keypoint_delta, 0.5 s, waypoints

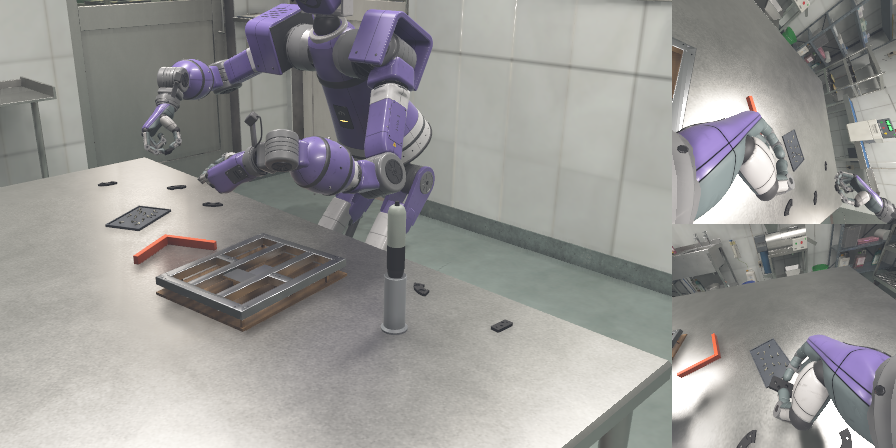R -442 501 1856, 47 76 -45, -86 27 -44, 5, tips 16 32 107, 18 60 108, 6 45 63, -11 43 56. L -274 451 1556, -40 13 91, 74 -55 40, 0, tips 17 -37 102, 20 -53 100, 6 -44 71, -10 -40 63. Base. Camera 636, 0 35 94, 100 1 0

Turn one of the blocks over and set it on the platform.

R549503427513434441523436449t500506497i501493496m500500501r500500500 L475511546499463501484477496t500508504i497488507m500500502r500500502
